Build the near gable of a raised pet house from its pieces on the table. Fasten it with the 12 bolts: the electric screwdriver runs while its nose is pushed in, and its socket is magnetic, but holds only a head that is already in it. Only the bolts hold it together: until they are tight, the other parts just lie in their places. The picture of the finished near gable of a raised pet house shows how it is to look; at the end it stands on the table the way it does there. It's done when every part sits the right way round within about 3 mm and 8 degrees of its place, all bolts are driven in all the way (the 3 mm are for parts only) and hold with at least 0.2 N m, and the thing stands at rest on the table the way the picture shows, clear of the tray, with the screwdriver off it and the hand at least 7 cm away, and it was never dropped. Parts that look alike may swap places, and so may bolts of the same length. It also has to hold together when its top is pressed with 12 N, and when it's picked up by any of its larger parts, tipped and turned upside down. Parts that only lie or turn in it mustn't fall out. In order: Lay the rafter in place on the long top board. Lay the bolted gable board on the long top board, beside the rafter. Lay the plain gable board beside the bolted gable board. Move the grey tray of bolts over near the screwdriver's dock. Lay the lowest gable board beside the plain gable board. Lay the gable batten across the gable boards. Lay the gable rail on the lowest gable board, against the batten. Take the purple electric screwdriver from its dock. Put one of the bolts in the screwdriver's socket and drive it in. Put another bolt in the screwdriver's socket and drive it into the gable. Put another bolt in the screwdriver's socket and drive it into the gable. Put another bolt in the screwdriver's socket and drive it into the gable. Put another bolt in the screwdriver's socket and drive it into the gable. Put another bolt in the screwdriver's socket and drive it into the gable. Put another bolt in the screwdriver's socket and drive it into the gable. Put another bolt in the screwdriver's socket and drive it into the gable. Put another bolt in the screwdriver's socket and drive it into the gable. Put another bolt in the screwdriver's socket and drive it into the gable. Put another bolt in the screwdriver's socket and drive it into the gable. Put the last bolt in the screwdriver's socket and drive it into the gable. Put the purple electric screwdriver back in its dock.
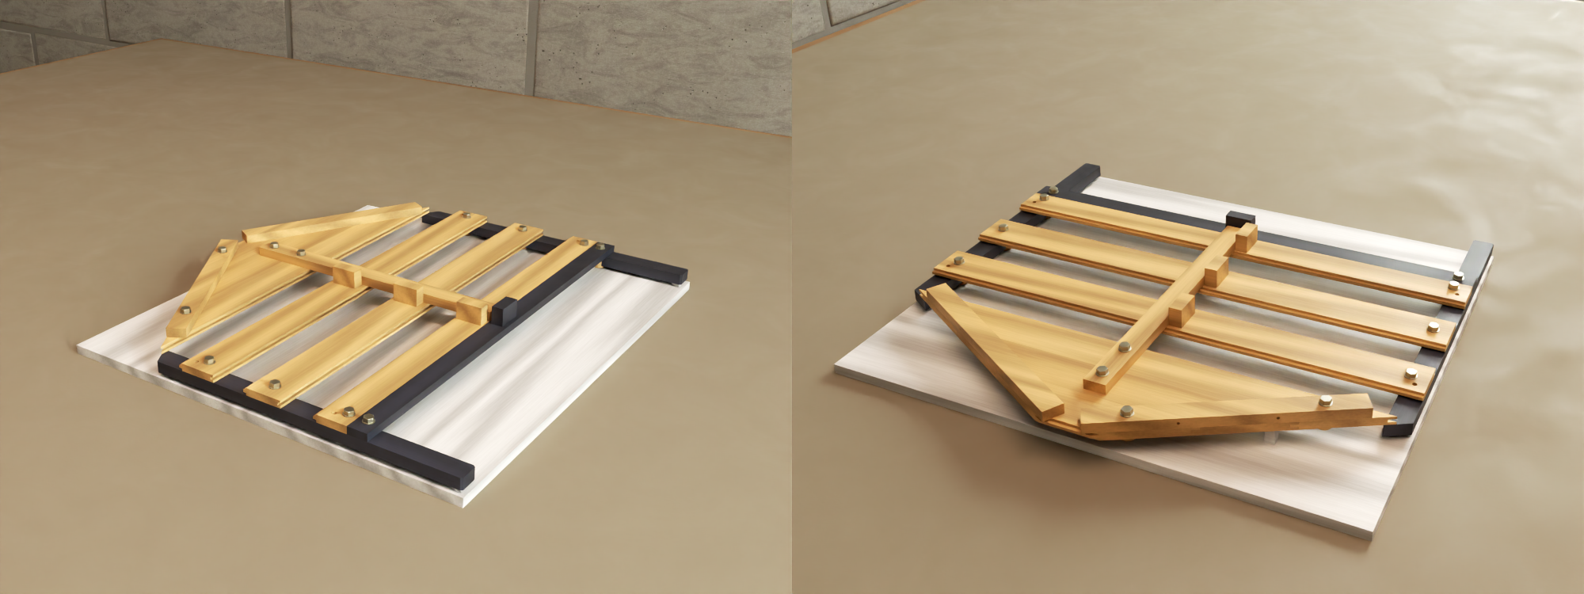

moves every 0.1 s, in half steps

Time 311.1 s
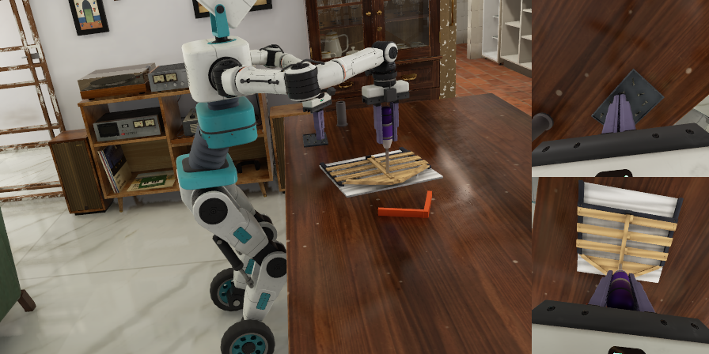C522 R575631620499600499598501521036e513569578 L532663742501600500433500426002e493585805

hold
R500510500 L500498500
L500484500500498500500
L500468500500496500500
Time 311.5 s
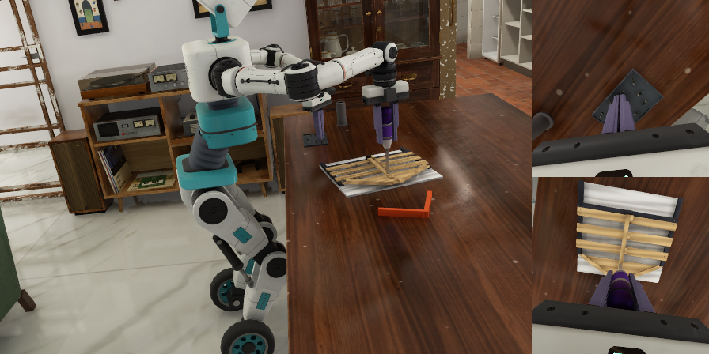C522 R575631620499600499598501521036e513569578 L532661742501600500434500425002e493584805

L501466498502488504500
L504472495503476505500
L506480489505450509500
L505488484507424513500
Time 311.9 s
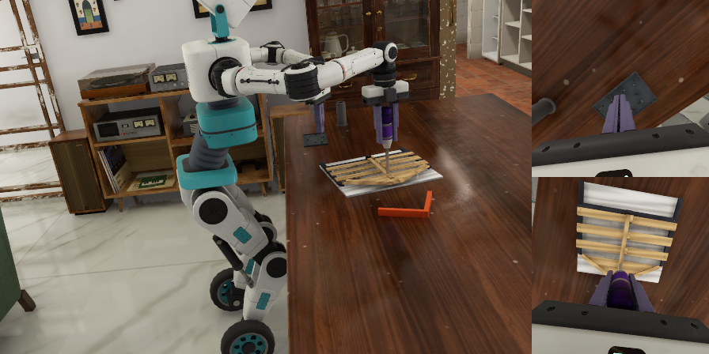C522 R575631620499600499598501521036e513569578 L533655741497600502451500413002e495582803

L506490479506412515500
R500510500 L508490478502410517500
R500510500 L508490478499408517500
L507490475496408517500
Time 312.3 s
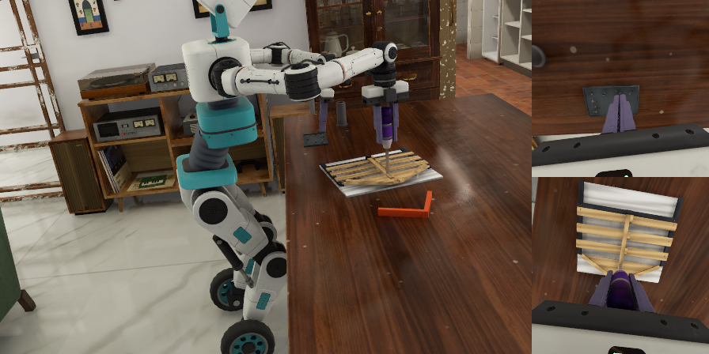C522 R575631620499600499598501521036e513569578 L534653736483599497517500402002e499583797

R500512500 L509490474493408515500
L511490473491408514500
L513492474487408513500
L517490473486408511500
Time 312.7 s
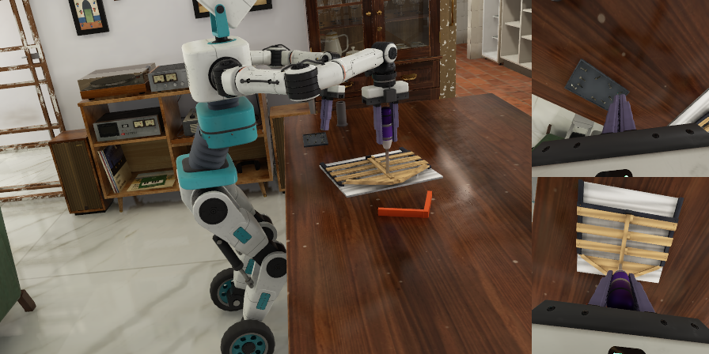C522 R575632620499600499598501521036e513569578 L537650731481596478577500436002e497586800

L519490474482410509500e468506536
L519490474482412506500
L518490471476420504500
L518492468467432502500
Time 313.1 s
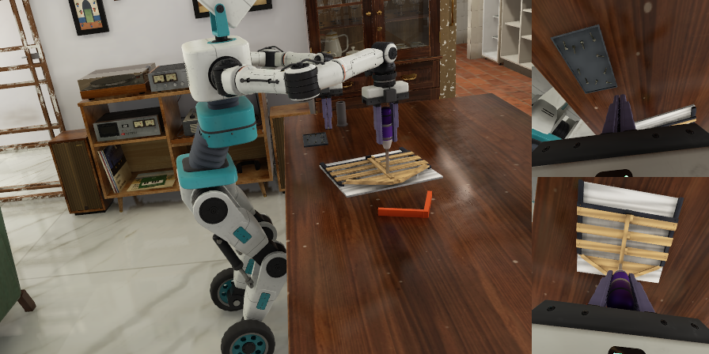C522 R575632620499600499598501521036e513569578 L541648725499590457600500496002e489588808

L515490466456450497500
R500510500 L510490462447468493500
L507488457438486488500
L504486454432500486500
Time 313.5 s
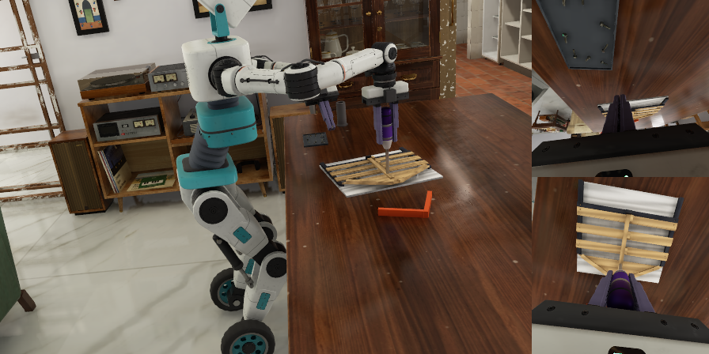C522 R575632620499600499598501521036e513569578 L543646716516567427597501522002e475599815

L504486457430506484500
L503486461430508484500
R500510500 L500488469443506487500
L499490479458504492500
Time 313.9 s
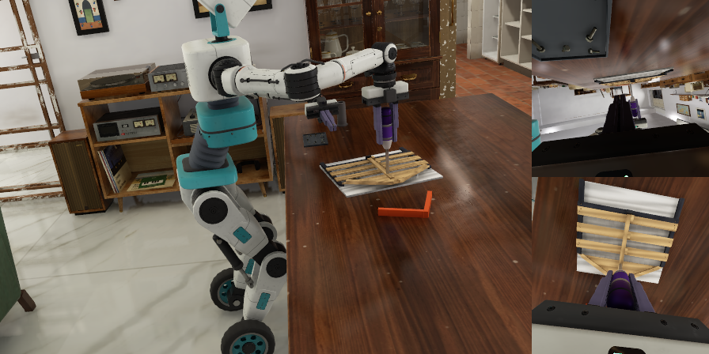C522 R575632620499600499598501521036e513569578 L544643709517523404598500518002e466618808

L499494489478502495500
hold
hold
L501500498
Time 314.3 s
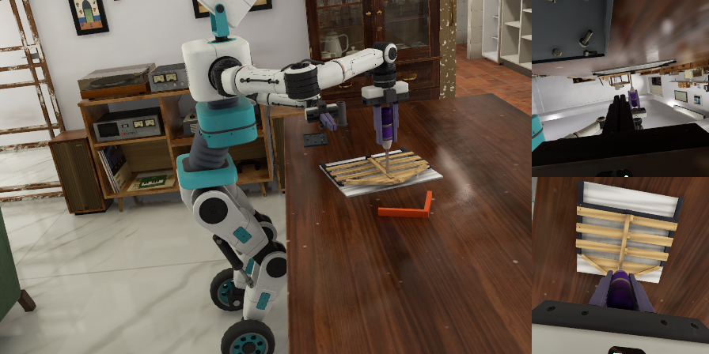C522 R575632620499600499598501521036e513569578 L543642707517513402599500517002e464622805

hold
hold
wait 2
R500506500
R499504502500500497500
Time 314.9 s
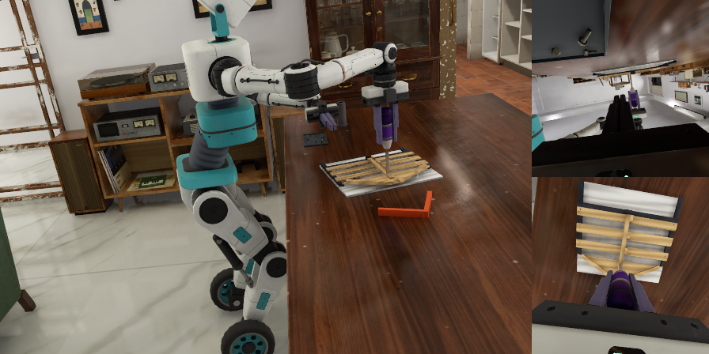C522 R575632620500600498598501521036e513569578 L543642707517513402599500517002e464622805

R491504511490500490500
R483504517481500482500
R480506522476500478500
R481508520478502480500
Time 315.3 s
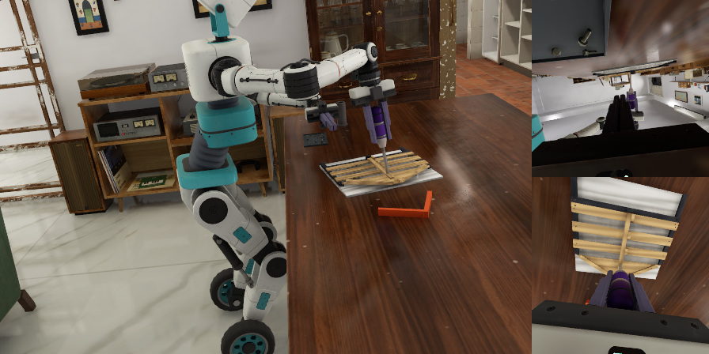C522 R571632624514598484597490521036e513568577 L543642707517513402599500517002e464622805

R482512522478500480500
R485510519481500482500
R491502511490500490500
R497490503
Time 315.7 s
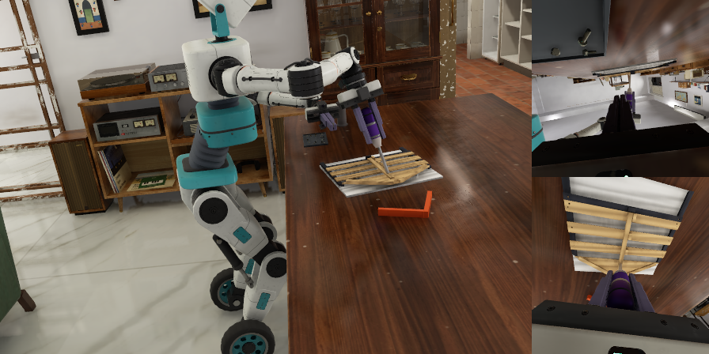C522 R568632627524593472596482523036e516568580 L544642707517513402599500517002e464622805

R500470503
R498450509500504500500
R489444530502518501500
R478456552505532504500
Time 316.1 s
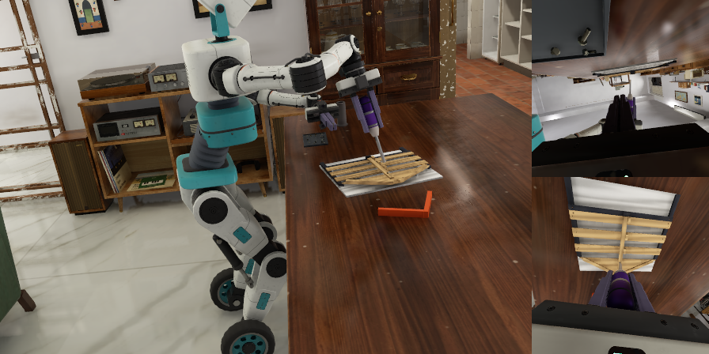C522 R567623632520594473598483513036e518566582 L544642707517513402599500517002e464622805

R473466574509542505500e546466558
R469472588511548506500e542448565
R468474593512552504500e534436569
R468476593510552503500e527448565
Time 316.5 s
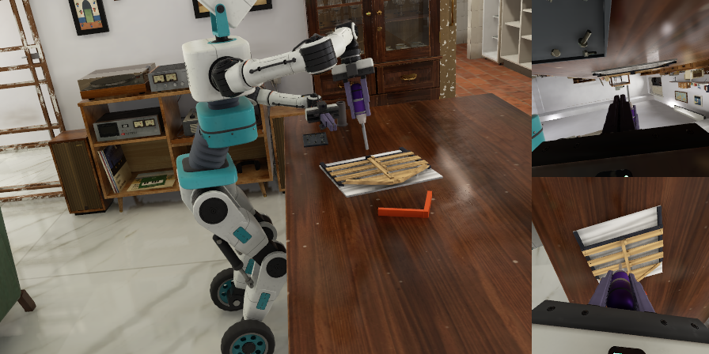C522 R560617650506597475596487475036e526556596 L544642707517513402599500517002e464622805

R468476593512552502500
R468480593513552500500
R470480594514552499500e518482554
R469480596514552499500
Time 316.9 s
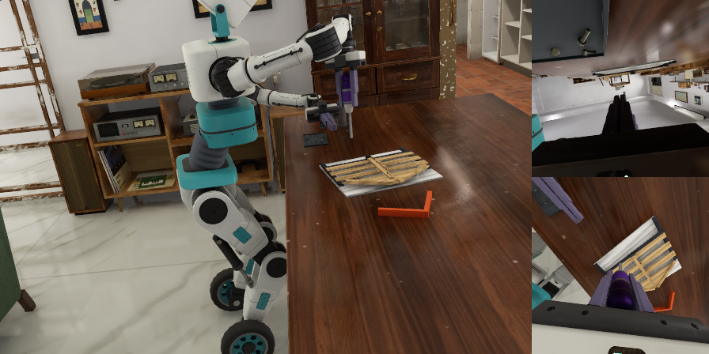C522 R553613671498599483579491439036e531550609 L544642707517513402599500517002e465622805

R470476594513552497500
R471476593514552496500
R476478594512552494500
R477480595511552493500
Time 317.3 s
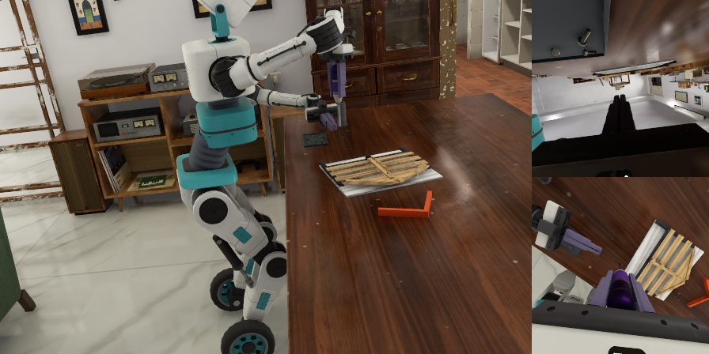C522 R547608692496600493549496413036e534547621 L543642707517513402599500517002e464622805

R476478594511550493500e498472560
R477480585509546492500
R484498554507530495500
R492512522504514498500
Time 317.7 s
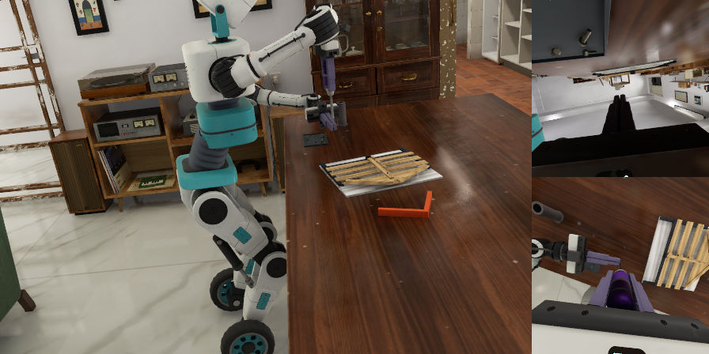C522 R543607707500600499523499403036e533542633 L543642707517513402599500517002e465623805

R499512504
R500502500
hold
hold
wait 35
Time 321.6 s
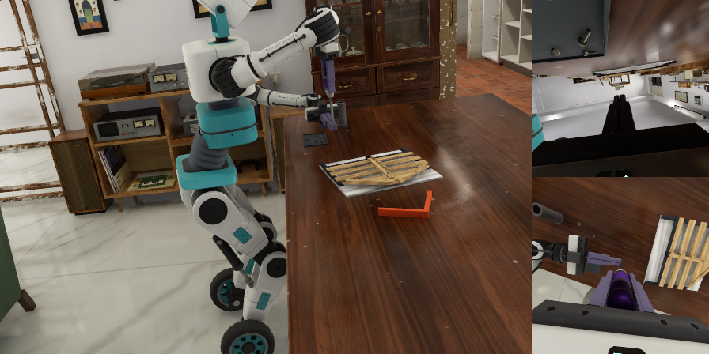C522 R543608707500600500522500402036e534543633 L544642707517513402599500517002e465623805

R502500491510500500500
R504504483520500504500
R504506473526500506500
R506508471529500506500
